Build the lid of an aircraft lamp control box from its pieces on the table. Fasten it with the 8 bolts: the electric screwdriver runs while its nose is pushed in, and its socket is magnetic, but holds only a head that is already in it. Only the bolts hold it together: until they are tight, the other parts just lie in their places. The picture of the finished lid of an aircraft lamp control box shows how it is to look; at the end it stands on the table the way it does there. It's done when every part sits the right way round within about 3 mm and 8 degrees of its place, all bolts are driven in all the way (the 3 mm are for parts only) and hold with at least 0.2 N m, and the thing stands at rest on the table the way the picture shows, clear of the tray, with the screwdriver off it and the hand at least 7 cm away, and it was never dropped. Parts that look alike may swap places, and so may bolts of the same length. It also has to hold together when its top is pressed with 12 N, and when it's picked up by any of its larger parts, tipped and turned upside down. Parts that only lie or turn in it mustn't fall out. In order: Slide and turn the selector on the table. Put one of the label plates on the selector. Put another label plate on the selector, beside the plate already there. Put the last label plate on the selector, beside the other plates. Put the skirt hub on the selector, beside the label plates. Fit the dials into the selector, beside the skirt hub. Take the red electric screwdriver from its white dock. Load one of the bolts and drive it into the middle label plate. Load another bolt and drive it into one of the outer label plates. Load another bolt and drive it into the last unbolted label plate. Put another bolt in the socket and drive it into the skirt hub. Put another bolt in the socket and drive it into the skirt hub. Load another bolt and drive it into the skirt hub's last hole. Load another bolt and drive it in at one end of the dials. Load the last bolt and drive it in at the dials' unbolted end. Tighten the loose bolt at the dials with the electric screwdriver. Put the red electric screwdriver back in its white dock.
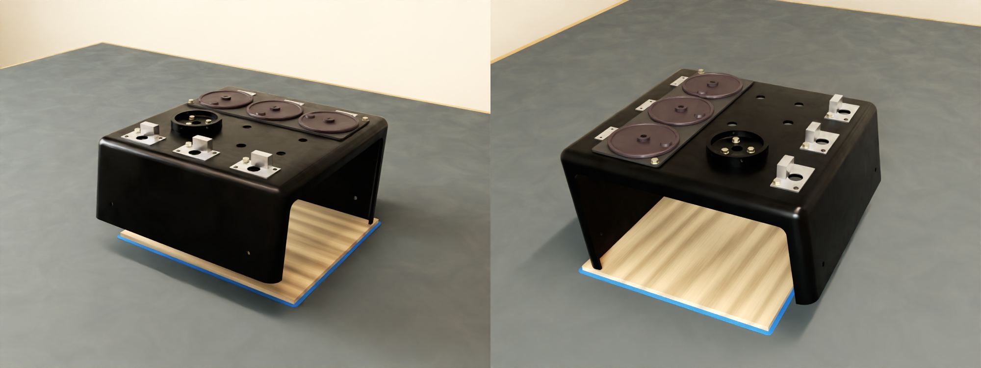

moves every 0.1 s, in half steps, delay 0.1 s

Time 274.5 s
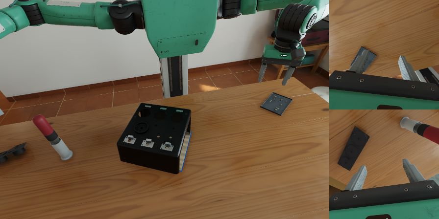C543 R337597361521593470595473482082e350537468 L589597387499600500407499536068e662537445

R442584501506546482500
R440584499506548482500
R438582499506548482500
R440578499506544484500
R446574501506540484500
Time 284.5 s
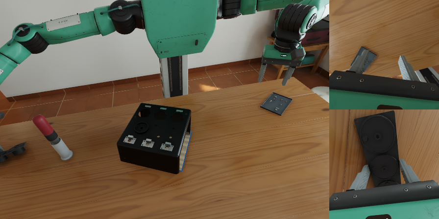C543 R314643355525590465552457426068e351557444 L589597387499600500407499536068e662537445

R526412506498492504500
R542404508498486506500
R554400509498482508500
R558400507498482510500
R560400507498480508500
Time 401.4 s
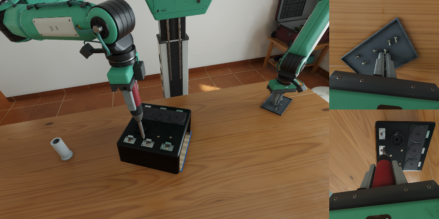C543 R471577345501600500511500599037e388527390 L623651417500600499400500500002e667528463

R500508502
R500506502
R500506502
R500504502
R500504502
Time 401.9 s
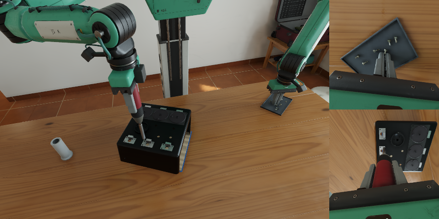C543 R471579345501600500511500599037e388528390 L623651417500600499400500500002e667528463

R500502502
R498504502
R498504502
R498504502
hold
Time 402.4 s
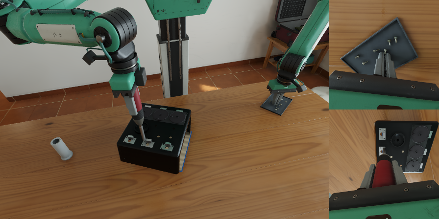C543 R471581345501600500511500599037e389528390 L623651417500600499400500500002e667528463

R498498502
hold
hold
hold
R500498502
hold
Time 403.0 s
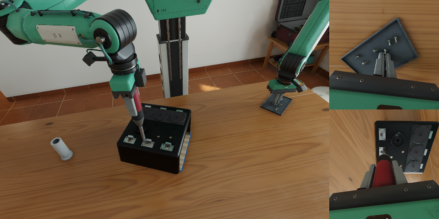C543 R471582345501600500511500599037e388529390 L623651417500600499400500500002e667528463

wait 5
R498502502
R498506502
hold
R500506500
R500506500
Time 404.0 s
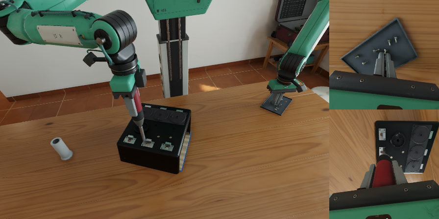C543 R471582345501600500511500599037e389529390 L623651417500600499400500500002e667528463

R500508502
hold
R498506502
R498506502
R498508502
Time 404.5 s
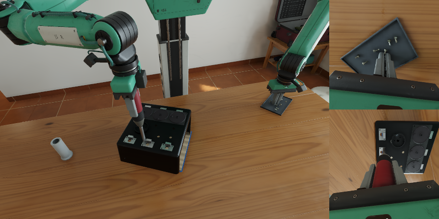C543 R471583345500600500511500599037e389529390 L623651417500600499400500500002e667528463

hold
hold
hold
hold
Re508542508
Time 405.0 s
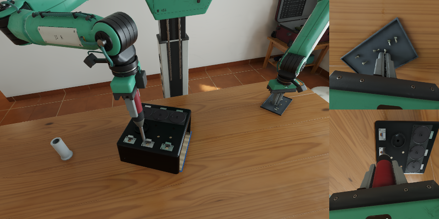C543 R471583345501600500511500599037e389529390 L623651417500600499400500500002e667528463

hold
R498508502
hold
R498508502
R498508502
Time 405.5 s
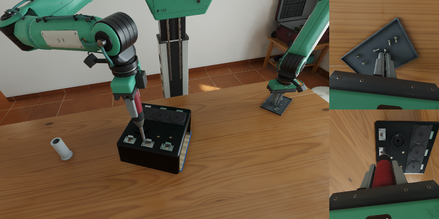C543 R471583345501600500511500599037e390534391 L623651417500600499400500500002e667528463

hold
R498508502
hold
R500510502
hold
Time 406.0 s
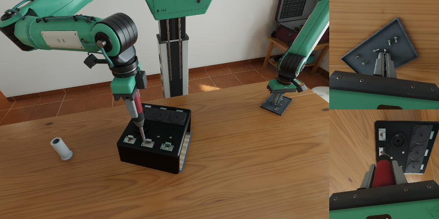C543 R471583345501600500511500599037e390534391 L623651417500600499400500500002e667528463

hold
R498508502
hold
R498508502
hold
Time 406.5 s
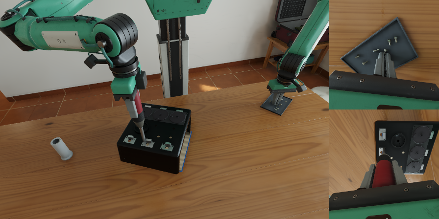C543 R471583345501600500511500599037e390534391 L623651417500600499400500500002e667528463

R498510502
hold
hold
hold
hold
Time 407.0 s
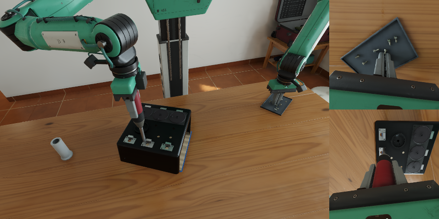C543 R471584345501600500511500599037e390534391 L623651417500600499400500500002e667528463

hold
Re512550512
hold
hold
hold
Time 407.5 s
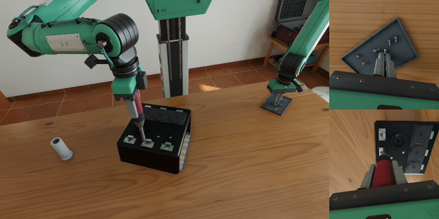C543 R471584345500600500511500599037e391540392 L623651417500600499400500500002e667528463

hold
hold
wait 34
R498508502 L498498500
R498504502 L498494500
R498500502 L498486500
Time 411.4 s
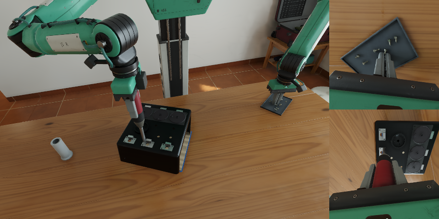C543 R471584345500600500511500599037e391540393 L623651417500600499400500500002e667528463

R500488502 L492470496500504502500
R500476504 L478458490498508508500
R508462506 L450458476496520520500
R518446508 L420466461492530532500e496492476
R542456512 L404474451488536536500
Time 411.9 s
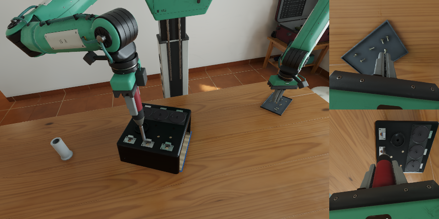C543 R471580345501600500511500599037e391539392 L618644414493600498400494507002e668525465

R566474517 L402474447486536538500
R580486523e554486461 L400474447482536540500
R584490525e556478461 L401474445480536540500
R582488527 L400470447478534538500
R580488529 L404466447474532536500
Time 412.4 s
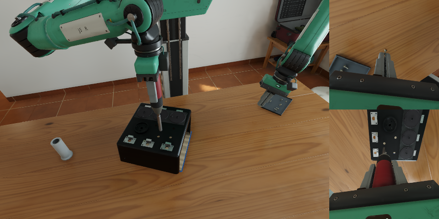C543 R488573349500600500511500599037e402536383 L593637400459591493416465541002e665527455

R580490529e562484465 L404468451472530536500
R582490527e564472465 L404470451470530538500
R580488523 L404470449468528536500
R580488523 L404468447466526536500
R570488521 L402470449466524536500
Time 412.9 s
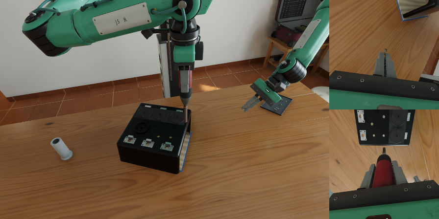C543 R509572356500600500511500599037e419533375 L568629386430571489445457571002e659538450

R556490519 L402470451464522536500
R538492514 L402468451460520534500
R522494510 L404466451460516534500
R508494504 L406466451460514534500
L408466451458512534500
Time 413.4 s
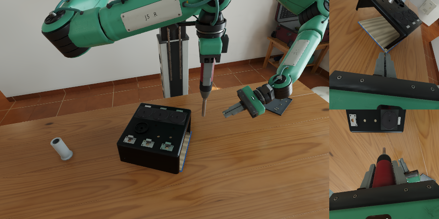C543 R523570360501600500511500599037e432533372 L544621373410541486472471592002e646560447

L416468453460508532500e416576483
L426472459464506528500
L446480469474502520500
L466488482484500514500
L484492492492500506500
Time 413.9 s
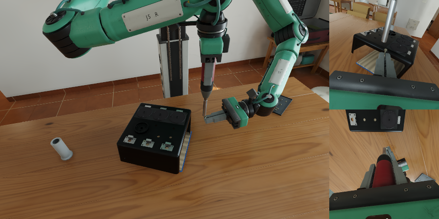C543 R523570359501600500511500599037e433533372 L524614361402511484484496599002e627578444

R500496504
hold
hold
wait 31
R498498502
R496500504
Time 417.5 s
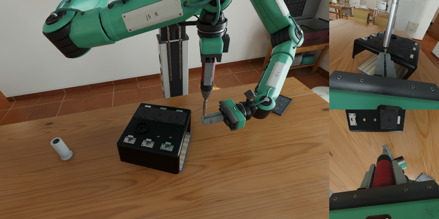C543 R523570360501600500511500599037e433533372 L522613360402508484484499599002e624580444

R494504504
R494508504
R496508502
R498504502
R498502502
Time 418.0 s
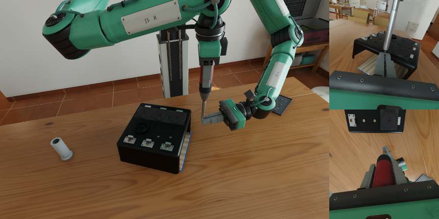C543 R523572360501600500511500599037e432535373 L522614360402508484484499599002e624580444

R498504504
R498508504 L498494502498500502500
R500510502
R500510502
R500508504
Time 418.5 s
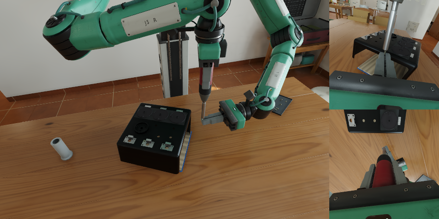C543 R522574360501600500511500599037e431535373 L522614360402508484484500599001e624580444

R500508504
R500508502
R496508502
hold
hold
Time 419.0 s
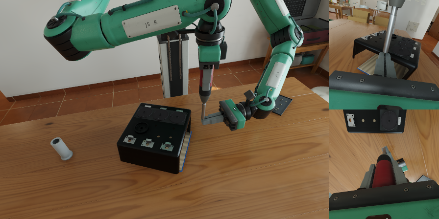C543 R523575360501600501511499599037e431536373 L522614360402508484484500599002e624580444

hold
R500498502
R498494502
hold
hold
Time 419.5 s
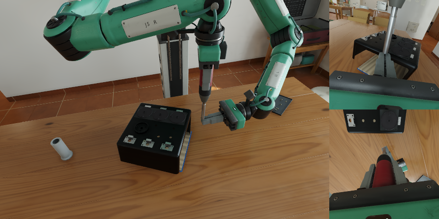C543 R522574360501600500511499599037e431536373 L522613360402508484484500599002e624580444

hold
hold
hold
R500498502
hold
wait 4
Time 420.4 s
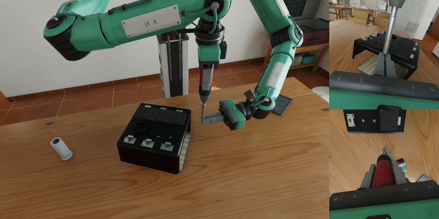C543 R523575360501600500511499599037e431536373 L522614360402508484484500599002e624580444

hold
R498496502
L500498502500500500515
L500498502500500500506
R498494502
R500488502
R500484502
R500482504
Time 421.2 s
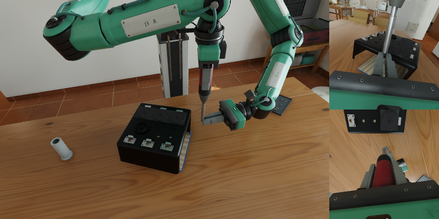C543 R522574360501600500511500599037e431536373 L522613360402508484484500599005e624580444

R500482504
hold
R498492502
hold
hold
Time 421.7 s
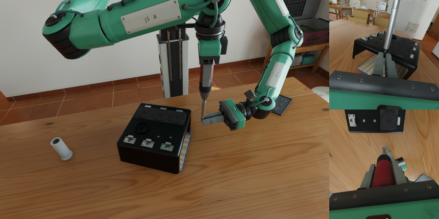C543 R522572360501600500511500599037e432534373 L522613360402507484484500599005e624580444

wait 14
R496492500 L504498504
R488488494e490488498 L510496504500502498514
R462486482 L514494496498504494500
R436486469 L512490486496510486500
R416472461 L482488464492518476500
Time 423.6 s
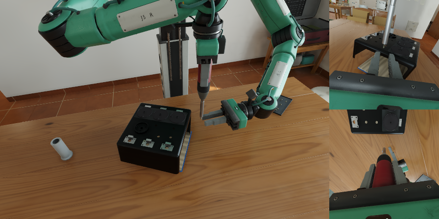C543 R519570358501600500511500599037e429533373 L524613360402509485485500599019e625579443

R410456457e430458511 L445486443490526466500
R408452453e428440511 L423486435490532462500
R410464453 L423488435490532460500
R420504457 L427490437490532462500
R434546463 L431490443490532466500
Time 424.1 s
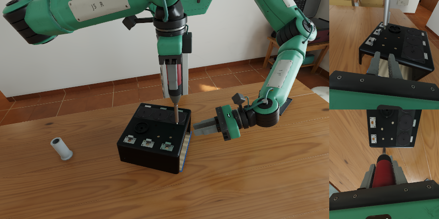C543 R497562346501600500511500599037e410523376 L512611346407536506510509599019e613565417

R456564478 L442500465492522476500
R476556488e486518512 L452508490496512486500
R496534500 L472512504
R502516504 L486506508
R504504504 L496504506
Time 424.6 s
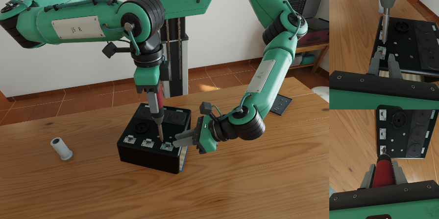C543 R486575340501600500511500599036e403528381 L497612338417552519528510595019e592555402

hold
hold
hold
hold
hold
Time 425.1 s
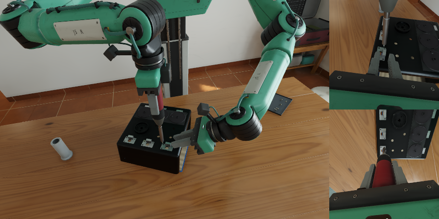C543 R487577340501600500511500599036e403528381 L496612338417552519528510595019e591556402

hold
hold
hold
hold
hold
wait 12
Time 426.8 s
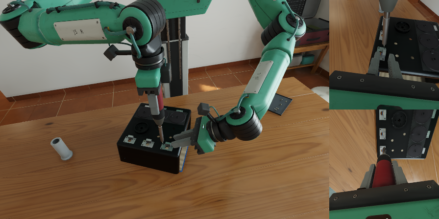C543 R487577340501600500511500599036e403528381 L496612338417552519528510596019e592556402

hold
hold
hold
hold
hold
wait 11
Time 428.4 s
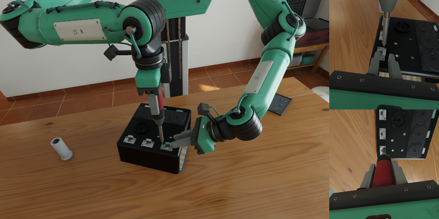C543 R487577340501600500511500599036e403528381 L496612338417552519528510596019e592556402

hold
hold
hold
hold
hold
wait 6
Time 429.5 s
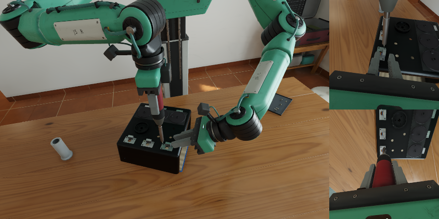C543 R487577340501600500511500599036e403528381 L496612338417552519528510596019e592556402

hold
hold
hold
hold
hold
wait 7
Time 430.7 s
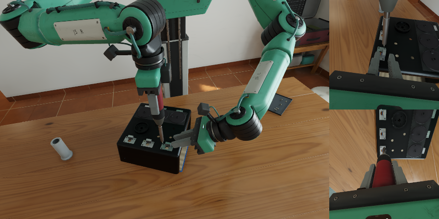C543 R487577340501600500511500599036e403528381 L496612338417552519528510596019e592556402

hold
hold
hold
hold
hold
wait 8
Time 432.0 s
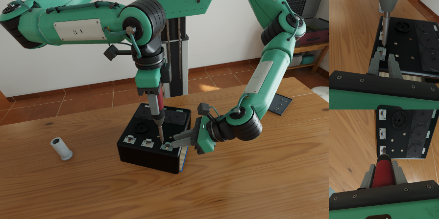C543 R487577340501600500511500599036e403528381 L496612338417552519528510596019e592556402

hold
hold
hold
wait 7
R502496504
R502500504
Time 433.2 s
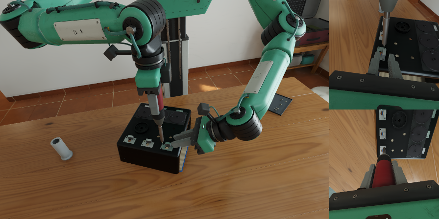C543 R487577340501600500511500599036e403528381 L496612338417552519528510596019e592556402

R500504504
R500508504
R500506504
R502506504
R502504502
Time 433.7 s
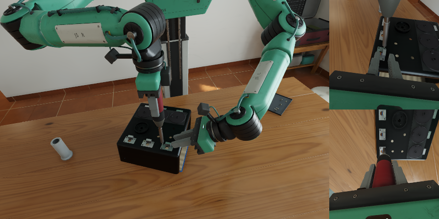C543 R486579340501600500511500599036e403529381 L496612338417552519528510596019e592556402

R502502502
R502502502
R502504502
R502506502
R502506502
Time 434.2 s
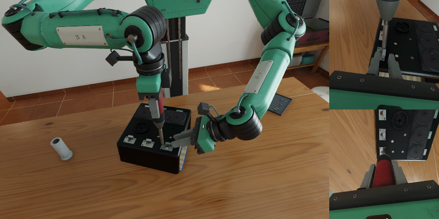C543 R487580340501600500511500599036e403530381 L496612338417552519528510595019e592556402

R502506502
R500506502
hold
hold
hold
